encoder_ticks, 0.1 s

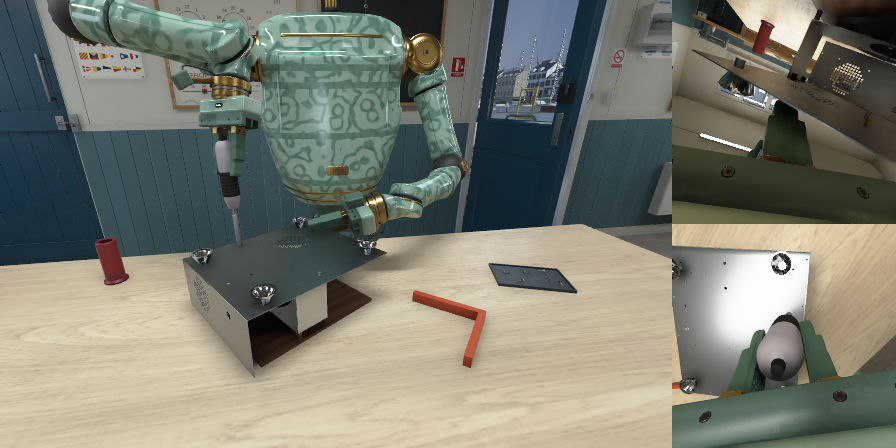R joints 111 54 -112 134 -134 98 -90, 388 -236 260, 22 -12 -97, -63 -78 -4, 31. L joints 18 19 -47 97 108 -51 -52, 350 -81 127, 2 -98 -20, 98 6 -19, 0. Torso joints 362. Base. Camera 980 -120 364, -93 13 -35, 14 99 -1
3314,2665,775,3576,521,3169,1025,31,2251,2268,1512,3152,3273,1471,1456,0,362,0,0,2048

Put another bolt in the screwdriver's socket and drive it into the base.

3315,2662,775,3576,520,3172,1027,21,2251,2268,1512,3152,3274,1471,1455,0,362,0,0,2048
